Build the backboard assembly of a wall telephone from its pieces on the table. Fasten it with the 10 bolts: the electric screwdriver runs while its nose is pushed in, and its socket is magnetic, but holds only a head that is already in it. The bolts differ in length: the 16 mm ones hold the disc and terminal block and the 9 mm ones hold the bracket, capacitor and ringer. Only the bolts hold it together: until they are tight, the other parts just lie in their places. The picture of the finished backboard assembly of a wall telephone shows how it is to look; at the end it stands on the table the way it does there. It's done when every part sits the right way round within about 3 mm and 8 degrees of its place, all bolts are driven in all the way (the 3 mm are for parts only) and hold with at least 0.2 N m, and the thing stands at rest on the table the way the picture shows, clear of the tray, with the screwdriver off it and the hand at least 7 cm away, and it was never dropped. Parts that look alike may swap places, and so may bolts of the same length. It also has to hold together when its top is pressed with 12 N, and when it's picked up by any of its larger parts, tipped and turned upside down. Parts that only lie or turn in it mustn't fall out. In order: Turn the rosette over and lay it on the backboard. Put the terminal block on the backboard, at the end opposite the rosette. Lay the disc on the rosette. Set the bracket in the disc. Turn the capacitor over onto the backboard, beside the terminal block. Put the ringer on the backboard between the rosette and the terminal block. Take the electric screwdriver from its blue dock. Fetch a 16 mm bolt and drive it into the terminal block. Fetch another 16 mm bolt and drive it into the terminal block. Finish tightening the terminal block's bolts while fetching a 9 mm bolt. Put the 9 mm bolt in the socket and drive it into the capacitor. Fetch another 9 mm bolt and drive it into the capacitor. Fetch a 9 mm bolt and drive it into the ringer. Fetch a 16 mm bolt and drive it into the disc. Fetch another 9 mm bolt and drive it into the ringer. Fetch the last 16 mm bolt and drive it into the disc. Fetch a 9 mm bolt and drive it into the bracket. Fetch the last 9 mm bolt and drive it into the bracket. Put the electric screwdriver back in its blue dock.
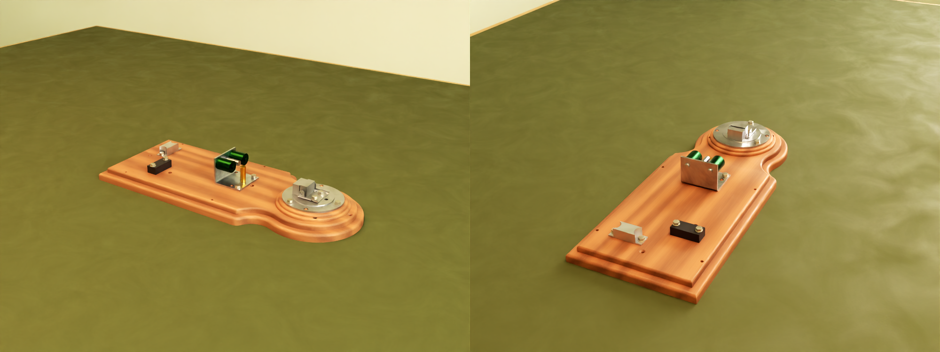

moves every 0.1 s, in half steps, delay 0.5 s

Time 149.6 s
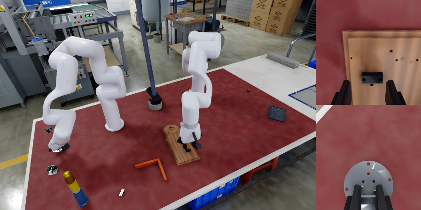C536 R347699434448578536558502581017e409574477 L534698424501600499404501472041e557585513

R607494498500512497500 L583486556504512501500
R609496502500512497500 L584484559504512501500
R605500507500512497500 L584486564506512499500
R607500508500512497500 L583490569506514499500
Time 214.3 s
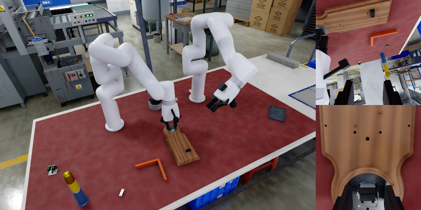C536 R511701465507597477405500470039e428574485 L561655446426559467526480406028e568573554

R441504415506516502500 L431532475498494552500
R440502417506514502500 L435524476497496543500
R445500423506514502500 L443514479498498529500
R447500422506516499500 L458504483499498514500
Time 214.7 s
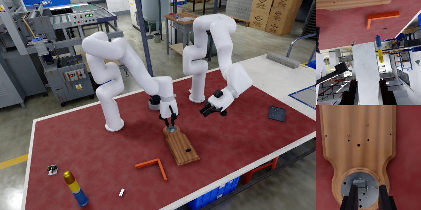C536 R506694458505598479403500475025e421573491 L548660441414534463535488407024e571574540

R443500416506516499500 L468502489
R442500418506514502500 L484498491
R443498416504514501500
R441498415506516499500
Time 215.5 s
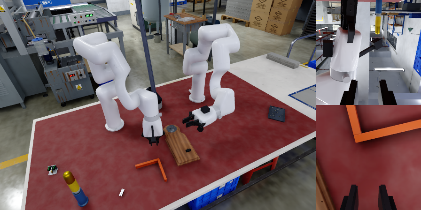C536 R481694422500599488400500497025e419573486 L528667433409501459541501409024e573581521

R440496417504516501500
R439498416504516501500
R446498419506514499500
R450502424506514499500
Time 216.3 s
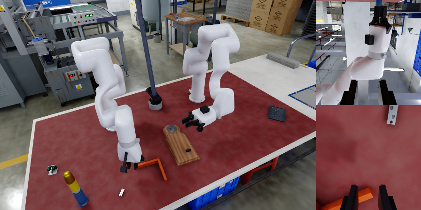C536 R455693385499600497402500520025e423576468 L528667433409501459541501409024e573581521

R498508499
R500500500
hold
hold
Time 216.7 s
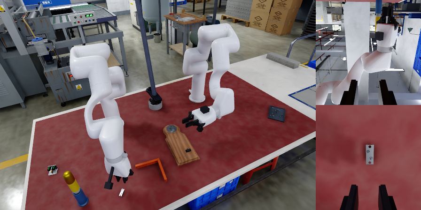C536 R447695373500600500404500527025e425579459 L528667433409501459541501409024e573581521

hold
hold
hold
hold
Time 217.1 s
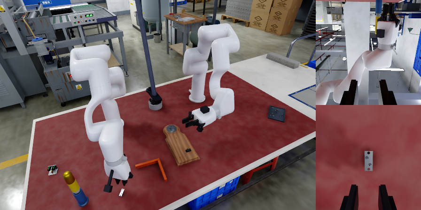C536 R447697373500600500404500527025e425579459 L528667433409501459541501409024e573581521

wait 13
R500506500501500498500
R498524499
R497542498504500498500
R497552500
R498548499
R502540501
R500526500
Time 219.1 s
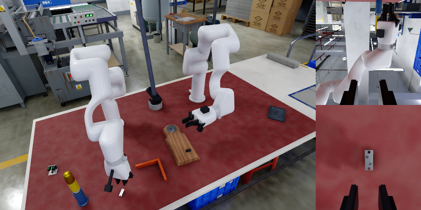C536 R447698373500600500404500527025e426580458 L528667433409501459541501409024e573581521

hold
R500504503501500498476
hold
hold
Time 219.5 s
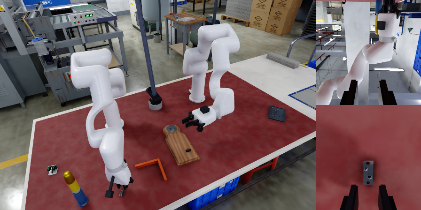C536 R447709373501600502404500527025e427583451 L528667433409501459541501409024e573581521

hold
hold
hold
hold
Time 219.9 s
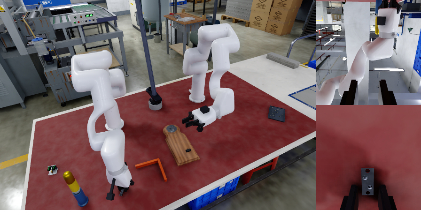C536 R447711373502600502404501527025e427584450 L528667433409501459541501409024e573581521

hold
hold
hold
hold
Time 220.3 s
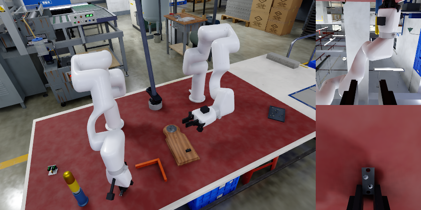C536 R447711373502600502404501527012e427584451 L528667433409501459541501409024e573581521

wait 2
Re473500492
hold
R498500499
R503500500500500500500
hold
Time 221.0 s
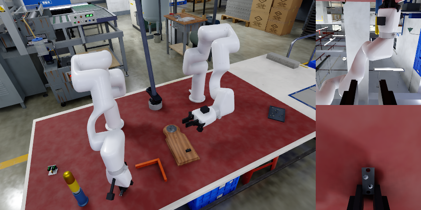C536 R447711373502600502404501527012e427584450 L528667433409501459541501409024e573581521

hold
hold
hold
hold
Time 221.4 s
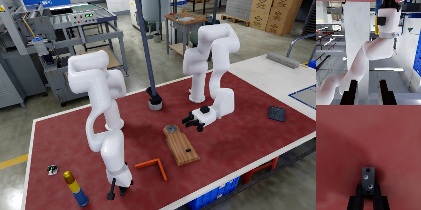C536 R447711373501600502404501527012e424584450 L528667433409501459541501409024e573581521

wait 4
R498488499
R500470497
R505452496500502497500
R513444503504504495500
R530438507508510486500
R551438516515516474500
R567442524520520467500
R575440527523524463500
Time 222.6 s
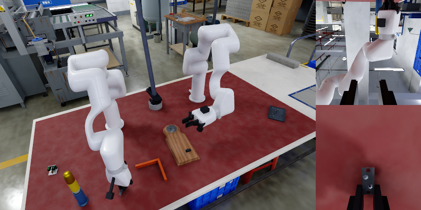C536 R447706372502600502404501527012e423582453 L528667433409501459541501409024e573581521

R581440532528526461500
R581446536532526459500
R580450543534524458500
R572450547534524458500
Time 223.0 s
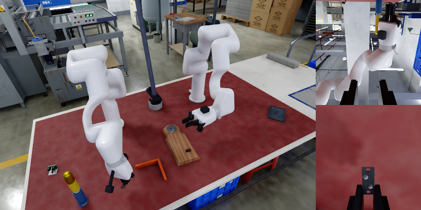C536 R455693375515598509408511536012e422579458 L528667433409501459541501409024e573581521

R567450554539524459500
R565452557540522460500
R564454561543520460500
R563456566543516460500
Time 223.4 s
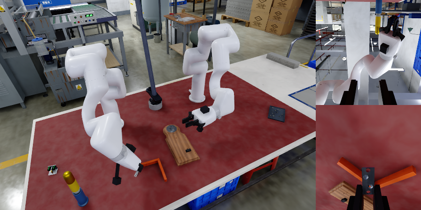C536 R472681382545587522422526557012e421578461 L528667433409501459541501409024e573581521

R558460569545514461500
R553464573546512462500
R549470580548510464500
R544474581547508465500
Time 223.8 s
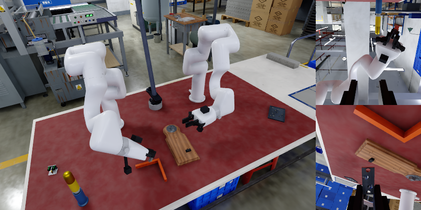C536 R487670394571562532442527577012e420577463 L528667433409501459541501409024e573581521

R541480572537504471500
R540490556526502479500
R538496539516502489500
R530500523
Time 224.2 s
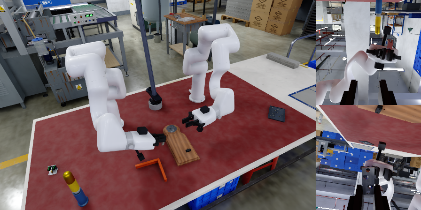C536 R499661409588528540456513589012e420577464 L528667433409501459541501409024e573581521

R517500511501500498500
R508500506
hold
R500500500
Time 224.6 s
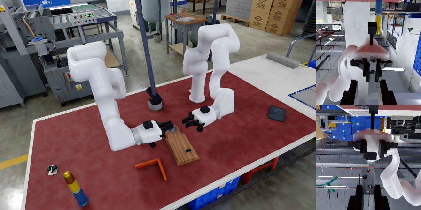C536 R508658423591502541459499591012e421577462 L528667433409501459541502409024e573581521

hold
hold
R500500500
hold
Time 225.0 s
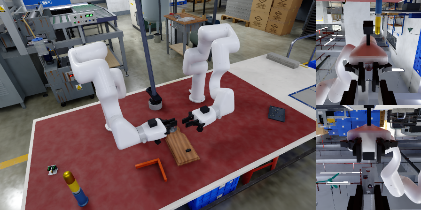C536 R512658425592500540460498592012e422577462 L528667433409501459541501409024e573581521

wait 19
L492500497499500502500
L476502489
L459504481498502503500
L453502476498500503500
L460502480
L465500486
L479500491
hold
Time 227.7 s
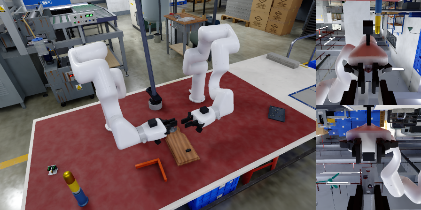C536 R512658425592500540460498592012e422577462 L524667432408499460540501408024e572582518

L498500499500500500475
L501500498
hold
hold
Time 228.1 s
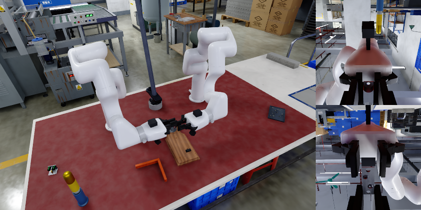C536 R512658425592500540460498592012e422577462 L516667428409498460540501408024e570583516

hold
hold
hold
hold
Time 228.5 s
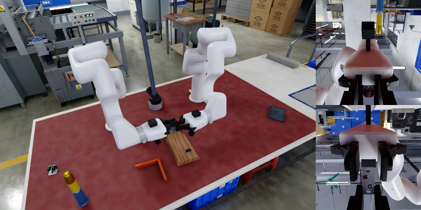C536 R512658425592500540460498592012e422577462 L516667427409498460540501408022e570583516

hold
hold
hold
hold
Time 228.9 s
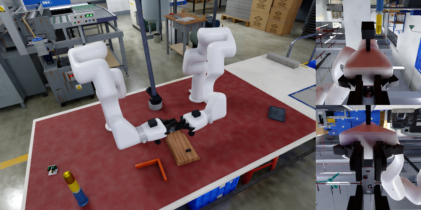C536 R512658425592500540460498592012e422577462 L516667427409498460540501408011e570583516

hold
Le514500501
hold
hold
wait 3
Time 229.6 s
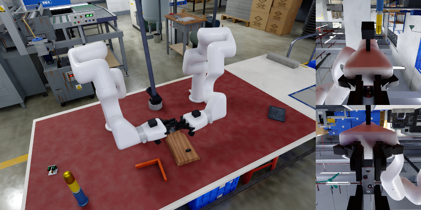C536 R512658425592500540460498592012e422577462 L516667427409498460540501408011e571583516

hold
R500500500500500500514
R500500500500500500513
hold
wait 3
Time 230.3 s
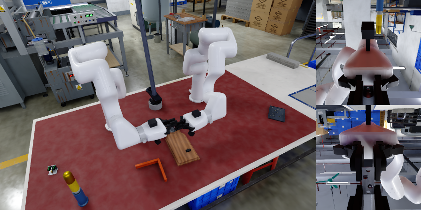C536 R512658425592500540460498592012e422577462 L516667427408498460540501408011e572583516

hold
hold
hold
hold
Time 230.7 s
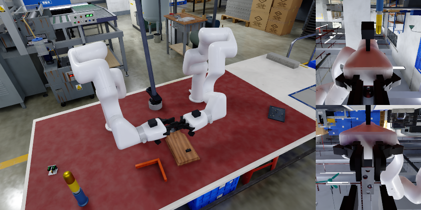C536 R512658425592500540460498592025e422577462 L516667427409498460540501409011e572583516

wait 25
R497500498
R482498491
R463498482502500501528
R447502480504500505500
R437508484504500511500
R418512485509502522500
R405514486514502531500 L500500500498500499500
R398518485517504538500 L500498497490500490500
R399522491520504540500 L499496494480502477500
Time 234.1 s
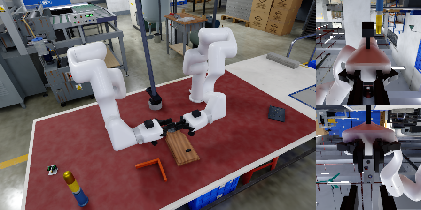C536 R504658423592501540460496592026e420577462 L516667427409498460540501409011e572583516

R399520491520506540500 L499496492469504461500
R394520490518510542500 L500496490459506451500
R397522490517510541500 L501498488454510445500
R400526489517512541500 L503500490454514442500
